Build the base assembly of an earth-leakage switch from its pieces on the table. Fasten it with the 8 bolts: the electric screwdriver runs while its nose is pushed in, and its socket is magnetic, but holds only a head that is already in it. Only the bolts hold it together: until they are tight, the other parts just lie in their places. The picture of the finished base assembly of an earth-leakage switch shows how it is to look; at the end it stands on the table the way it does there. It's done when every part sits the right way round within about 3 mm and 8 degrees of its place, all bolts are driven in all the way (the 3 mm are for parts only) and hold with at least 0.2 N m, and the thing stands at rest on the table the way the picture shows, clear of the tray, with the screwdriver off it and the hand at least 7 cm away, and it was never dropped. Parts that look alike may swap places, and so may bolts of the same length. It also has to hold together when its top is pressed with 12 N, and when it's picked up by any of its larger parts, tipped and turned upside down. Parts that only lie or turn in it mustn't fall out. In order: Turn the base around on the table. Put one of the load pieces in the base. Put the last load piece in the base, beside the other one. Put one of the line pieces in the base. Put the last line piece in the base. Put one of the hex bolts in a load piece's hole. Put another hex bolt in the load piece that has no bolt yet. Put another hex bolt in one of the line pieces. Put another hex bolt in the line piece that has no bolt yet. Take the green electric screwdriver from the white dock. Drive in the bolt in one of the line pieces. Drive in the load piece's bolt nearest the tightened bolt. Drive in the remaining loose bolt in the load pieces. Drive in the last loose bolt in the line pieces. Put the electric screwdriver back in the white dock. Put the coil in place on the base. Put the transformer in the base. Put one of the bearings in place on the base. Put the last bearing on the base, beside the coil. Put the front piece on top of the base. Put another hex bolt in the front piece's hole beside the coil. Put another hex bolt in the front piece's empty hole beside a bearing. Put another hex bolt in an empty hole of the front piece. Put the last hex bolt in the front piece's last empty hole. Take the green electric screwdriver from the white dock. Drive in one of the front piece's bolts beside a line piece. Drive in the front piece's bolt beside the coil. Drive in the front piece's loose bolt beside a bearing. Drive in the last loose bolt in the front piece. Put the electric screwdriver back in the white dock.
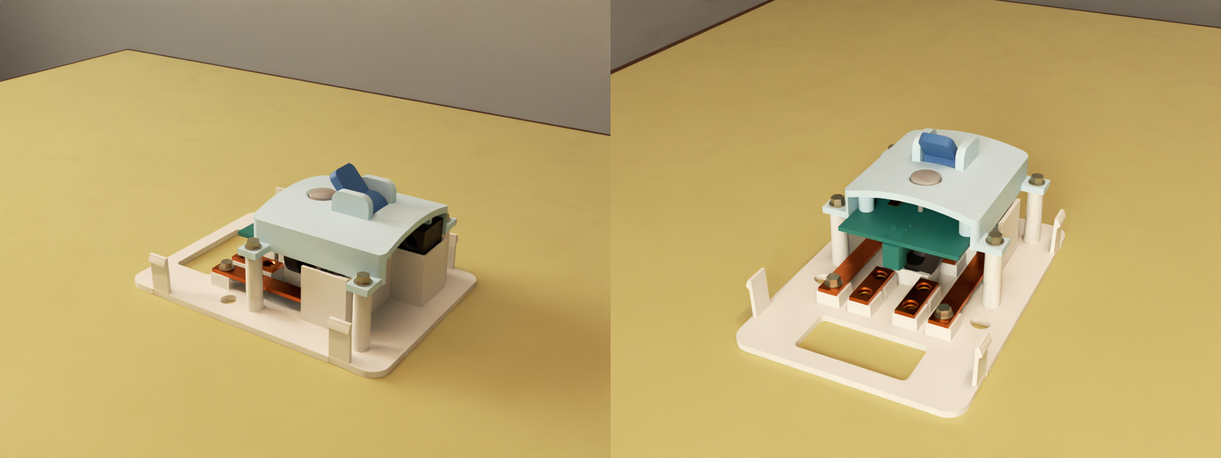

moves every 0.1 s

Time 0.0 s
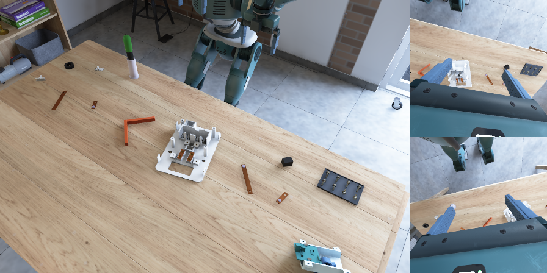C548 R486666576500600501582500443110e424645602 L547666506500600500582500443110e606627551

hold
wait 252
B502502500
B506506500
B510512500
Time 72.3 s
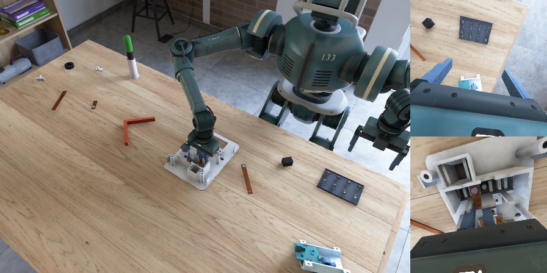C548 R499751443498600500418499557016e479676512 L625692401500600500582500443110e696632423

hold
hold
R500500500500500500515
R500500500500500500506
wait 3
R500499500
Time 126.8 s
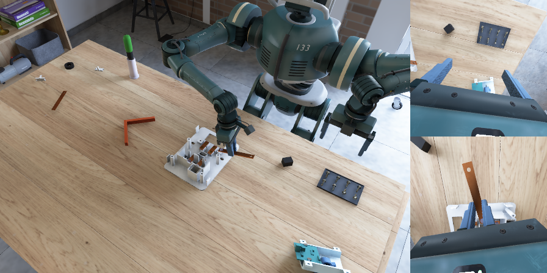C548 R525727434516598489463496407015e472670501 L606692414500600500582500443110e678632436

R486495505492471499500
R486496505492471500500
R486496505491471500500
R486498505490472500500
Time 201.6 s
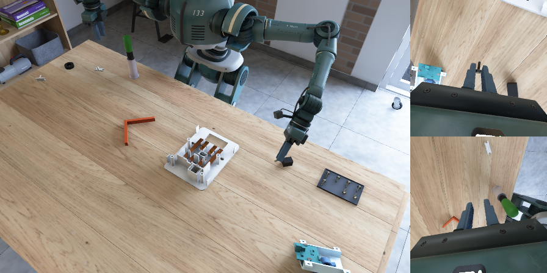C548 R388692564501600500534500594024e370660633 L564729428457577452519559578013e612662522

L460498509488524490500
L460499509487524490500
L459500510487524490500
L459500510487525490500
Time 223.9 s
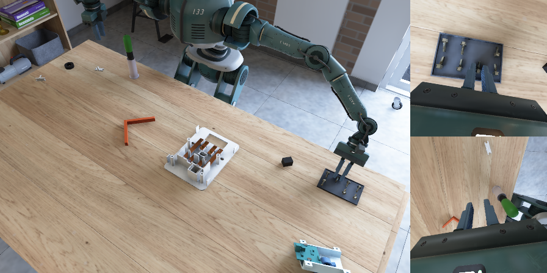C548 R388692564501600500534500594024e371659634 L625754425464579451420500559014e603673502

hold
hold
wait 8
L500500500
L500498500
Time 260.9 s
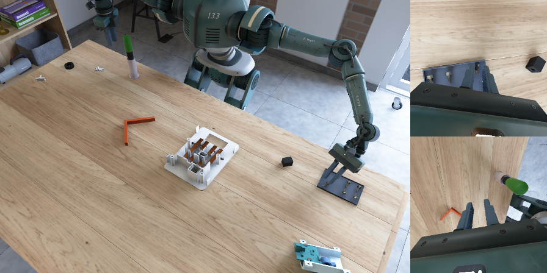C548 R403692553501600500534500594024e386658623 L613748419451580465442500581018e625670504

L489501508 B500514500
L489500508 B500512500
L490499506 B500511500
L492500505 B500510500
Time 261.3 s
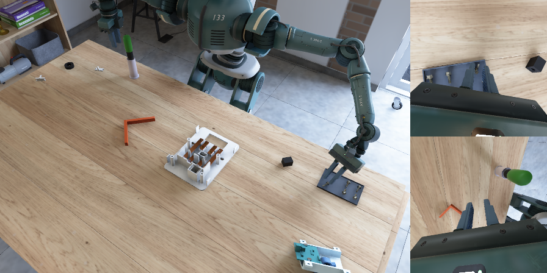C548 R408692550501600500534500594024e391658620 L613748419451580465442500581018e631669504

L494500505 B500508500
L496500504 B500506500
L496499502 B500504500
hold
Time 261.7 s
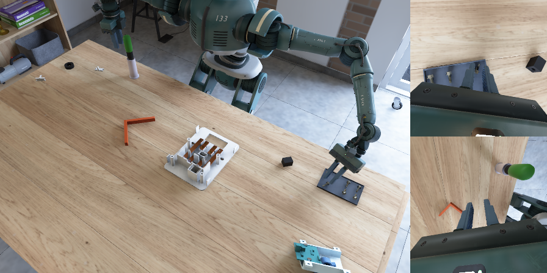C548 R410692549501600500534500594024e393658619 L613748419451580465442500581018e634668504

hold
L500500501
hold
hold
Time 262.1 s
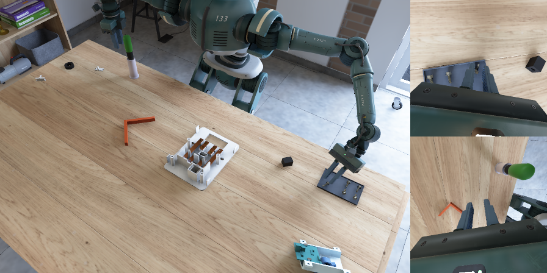C548 R410692549501600500534500594024e393658619 L613748419451580465442500581018e634668504

hold
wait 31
L501500500500502500500
L502501501500505500500
L503503501500509500500
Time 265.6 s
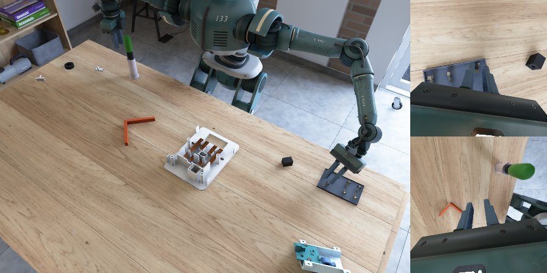C548 R410692549501600500534500594024e393658619 L613748419449580467446500584018e634669504

L504505501500511501500
L503507501500509501500
L500509500500506500500
L498510499
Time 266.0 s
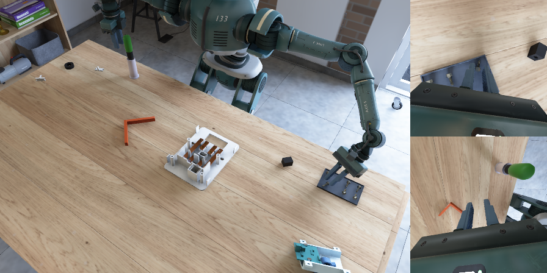C548 R410692549501600500534500594024e393658619 L614751420445579473456500590018e632670499

L496510498
L497508498
L498505499
L499504500
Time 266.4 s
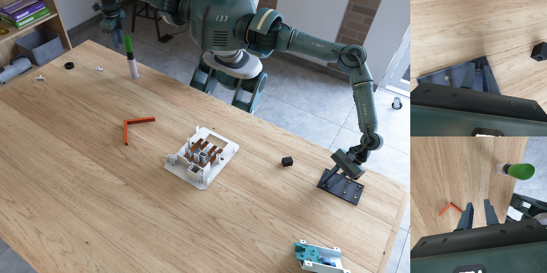C548 R410692549501600500534500594024e393658619 L613754419445579473456500590018e631671496

L499504500500500500500
L499504500500500500482
hold
hold
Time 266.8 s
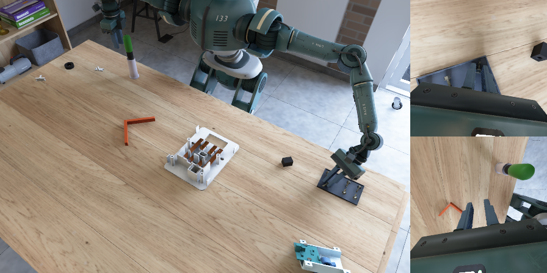C548 R410692549501600500534500594024e393658619 L613754419445579473456500590013e631671497

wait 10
L499502500
L499500500
L498493500
L497484501501500500500
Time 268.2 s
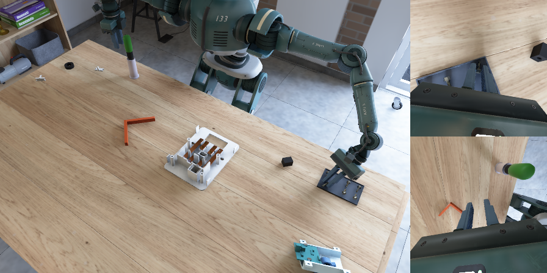C548 R410692549501600500534500594024e393658619 L613753419445579473456500590013e631671497

L493476503503498500500
L487472506506495500500
L478470509510492499500
L470471512513490499500
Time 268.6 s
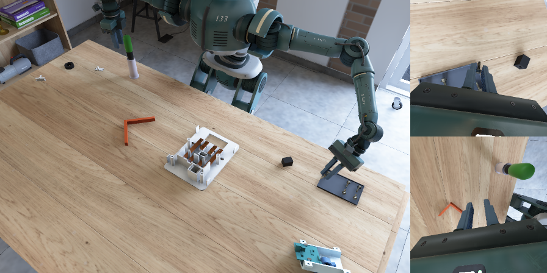C548 R410692549501600500534500594024e393658619 L607741421448582476450493586013e634667503

L462475515515487499500e503489509
L457480517517485499500
L455484518517484498500
L454489518518483497500
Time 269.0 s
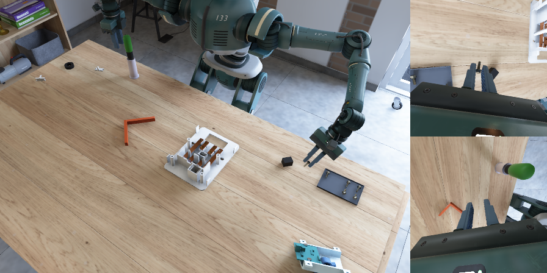C548 R410692549501600500534500594024e393658619 L590732428454588486433476571013e634662505

L453491518518482496500
L452493519518481496500
L452495519517481495500e492506480
L452496518517481495500
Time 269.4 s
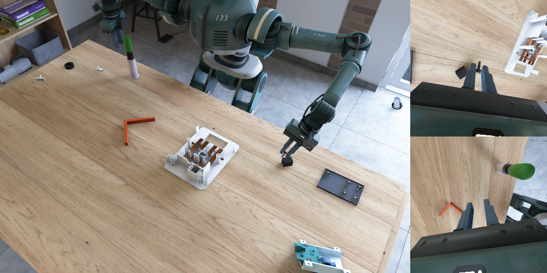C548 R410692549501600500534500594024e393658619 L570729436462593497416467543013e631661498

L452497517516480494500
L452499518516480493500
L452501519515480492500
L452503520514480491500
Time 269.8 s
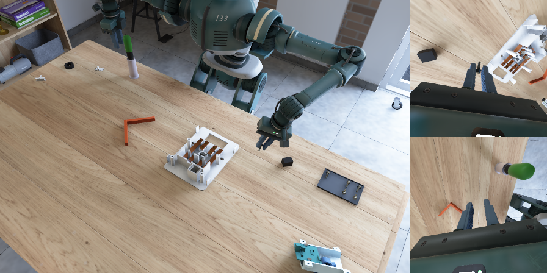C548 R410692549501600500534500594024e393658619 L549728443471595509405470510013e624667485

L453506519513480491500
L454509519513481491500
L456513518512481490500
L458516517511482490500
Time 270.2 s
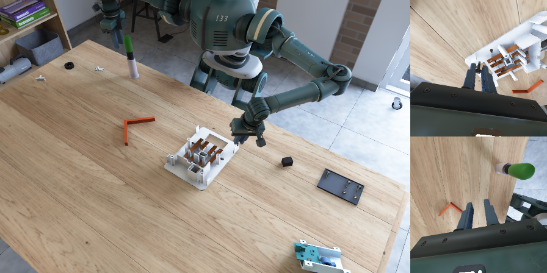C548 R410692549501600500534500594024e393658619 L530732451480596520404485478013e609675470

L464519514509484491500e463514477
L471521511507488493500
L480520507504492496500
L488518505503495498500
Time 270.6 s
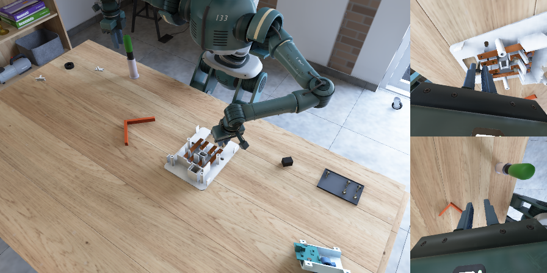C548 R410692549501600500534500594024e393658619 L517741456486595527408498460013e596681462

L495513503501497499500
L499508501
L500504500
hold
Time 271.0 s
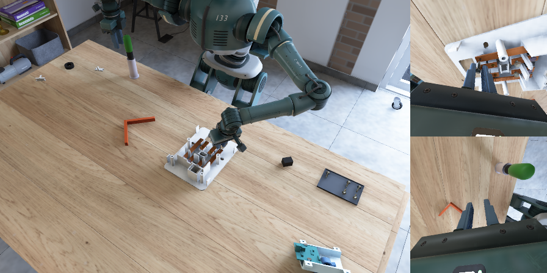C548 R410692549501600500534500594024e393658619 L515745456486595528409499458013e595683462

hold
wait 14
L500501500501500499500
L500502499
L500504499
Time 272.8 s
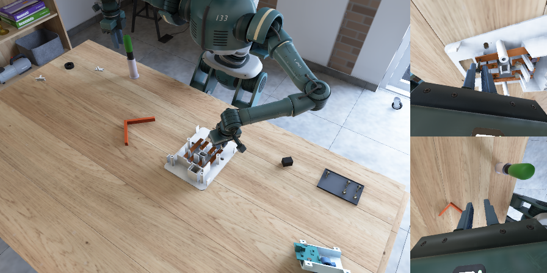C548 R410692549501600500534500594024e393658619 L515745456487595529409500458013e594683462

L500505499500501499500
L500504500
L500503500
L500502501503500501500
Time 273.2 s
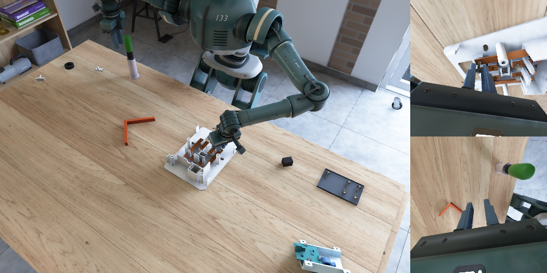C548 R410692549501600500534500594024e393658619 L516747456488595529409501459013e593684461

L500501500507500503500
L500501499512500505500
L500501498515500507500
L501501498516500508500
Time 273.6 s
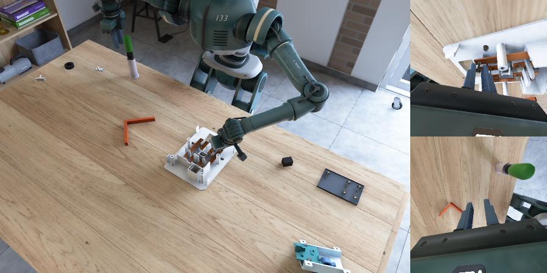C548 R410692549501600500534500594024e393658619 L516747456482588543409501459013e593685462

L501500498515500508500
L501500498512500506500
L501500499508500504500
L501500500504500501500
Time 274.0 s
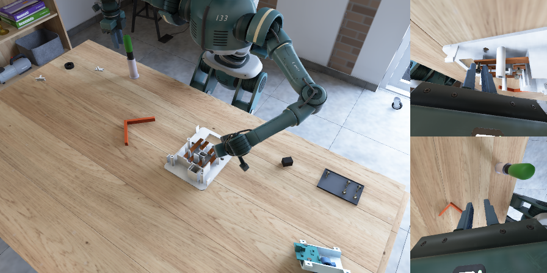C548 R410692549501600500534500594024e393658619 L516747455474577558409500459013e592688462

hold
hold
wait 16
L499500500
L499501500
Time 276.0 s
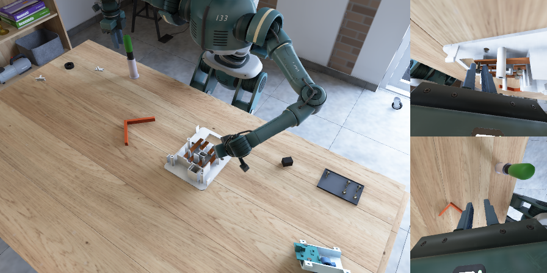C548 R410692549501600500534500594024e393658619 L516747455475577559409501459013e592688462

L499502500
L500503500
hold
L500501500
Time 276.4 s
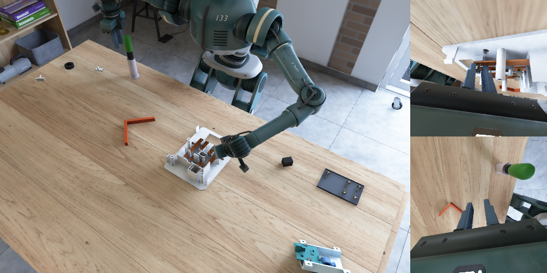C548 R410692549501600500534500594024e393658619 L516748455475577559409501459013e592689462

hold
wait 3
L500500500501500500514
L500500500501500500506
hold
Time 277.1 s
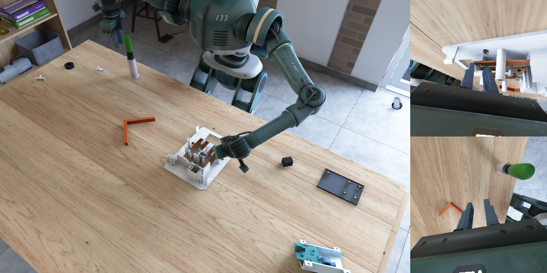C548 R410692549501600500534500594024e393658619 L516748455475576560409501459022e592689462

hold
hold
L500499499
L501497498
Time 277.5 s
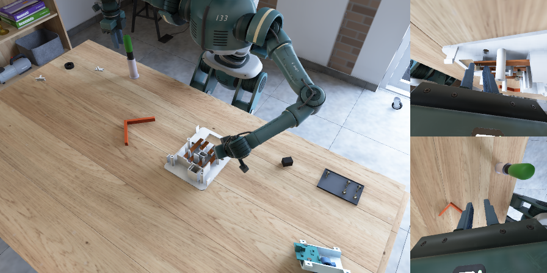C548 R410692549501600500534500594024e393658619 L516748455475576560409501459019e592689462

L502493496
L503489494
L504484492
L504481491
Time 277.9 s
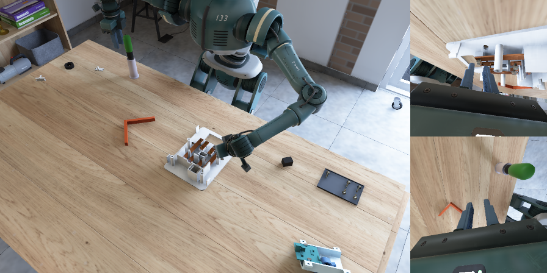C548 R410692549501600500534500594024e393658619 L517742452474576560409501459019e592687462

L503484492
L502489494
hold
L501498499
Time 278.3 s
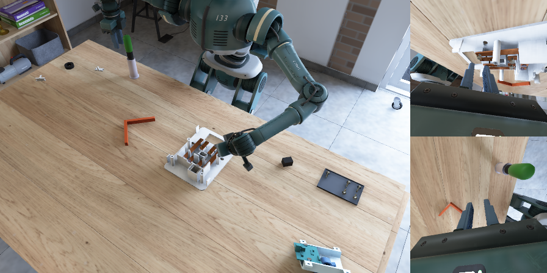C548 R410692549501600500534500594024e393658619 L518738450474576560409501459019e592685461

hold
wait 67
L500500500500500500503
L502499500499500501500
L506497499497500502497
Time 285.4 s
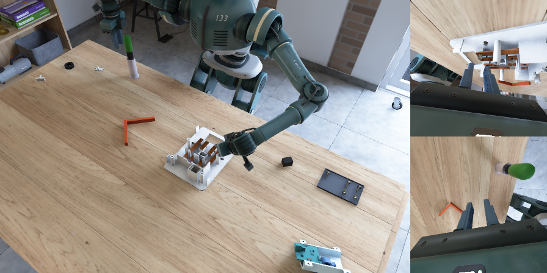C548 R410692549501600500534500594024e393658619 L519738450474577559409500459022e593685462

L513494497495502503500
L520492495492503505500
L530490493488504507500
L539488492485505508500
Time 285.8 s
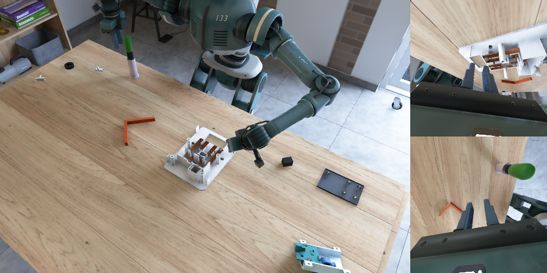C548 R410692549501600500534500594024e393658619 L529734448470582549407487465018e602681466

L545487490483506508500
L548489490482507508500
L549492489481508508500
L549495489481508508500
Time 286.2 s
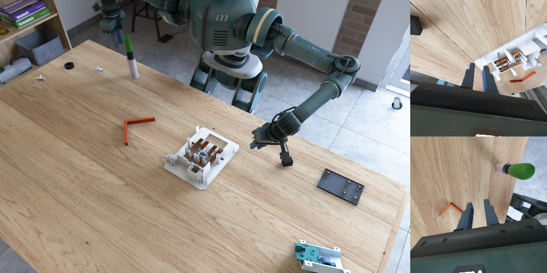C548 R410692549501600500534500594024e393658619 L549730444464589529407468481018e619670479

L549497489480508507500e529476538
L549499488480508505500
L549500487480508505500
L550501488479508504500
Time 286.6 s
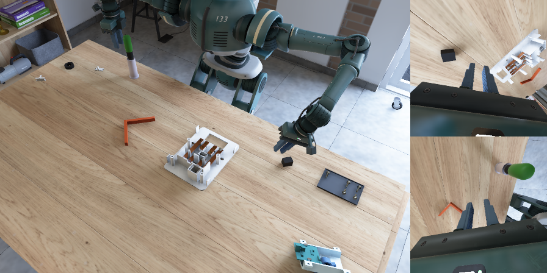C548 R410692549501600500534500594024e393658619 L570730439458591507409458502018e630660495

L550502489479508503500e514485536
L550502489479508502500
L550503488479508501500
L551504488478508500500
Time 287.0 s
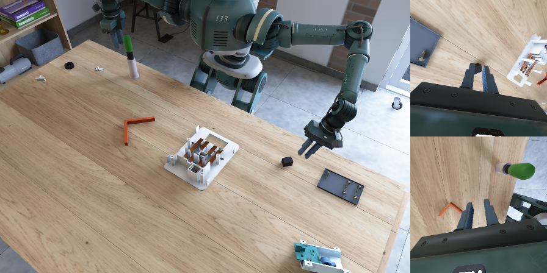C548 R410692549501600500534500594024e393658619 L592731434456588484412460525018e635655509

L550506489478508499500e508508527
L550508489479507498500
L549510489479507497500
L548512489479506496500
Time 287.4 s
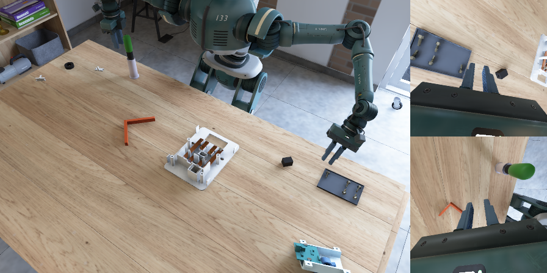C548 R410692549501600500534500594024e393658619 L613735430455581462414474545018e637660519

L547514489480506495500e503531516
Re500502499 L545516490481505495500
L540516491483504495500
L533514493486504496500
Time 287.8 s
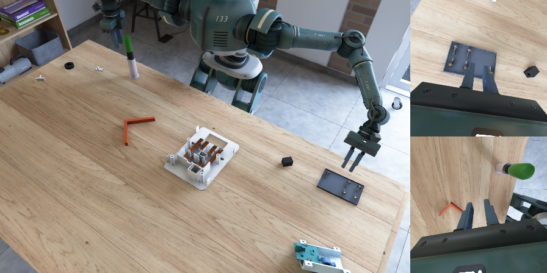C548 R410692549501600500534500594024e393658618 L631741426457571444417493555018e638673524

L524512495490503497500
L515507497493501498500
L507504498497500498500
L502502499499500499500
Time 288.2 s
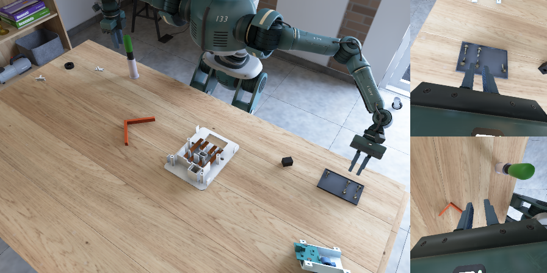C548 R410692549501600500534500594024e393658619 L636744425458568439418500557018e637680525

Le499504501
hold
hold
hold
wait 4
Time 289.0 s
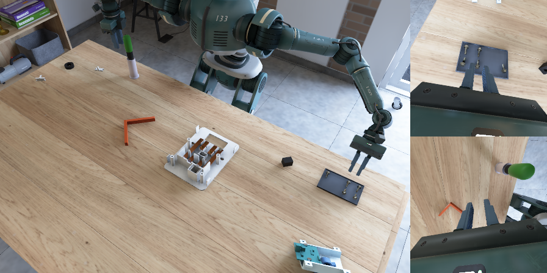C548 R410692549501600500534500594024e393658619 L636744425458567439418500557018e637681525

hold
L499503499
L498507496500501500500
L496510494
L495512493500502500500
